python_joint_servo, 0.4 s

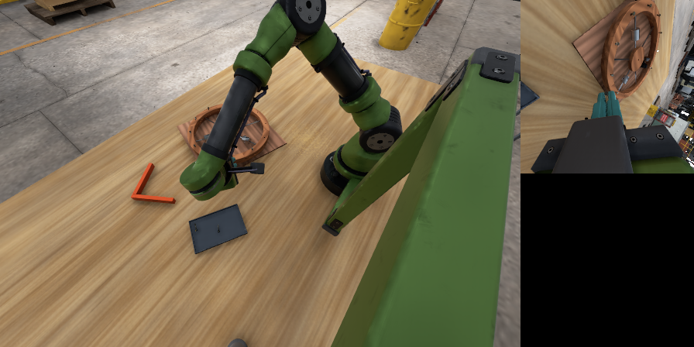R joints -20 46 57 104 -105 119 9, 283 245 106, 37 -58 -72, 64 -41 65, 6. Camera 23 444 534, 34 -44 -83, -79 -61 0
arm.servo_j([-0.350, 0.807, 0.988, 1.816, -1.825, 2.078, 0.165])
arm.gripper.move(0.006)

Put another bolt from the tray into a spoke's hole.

arm.servo_j([-0.235, 0.798, 1.015, 1.851, -1.811, 2.060, 0.432])
arm.gripper.move(0.004)
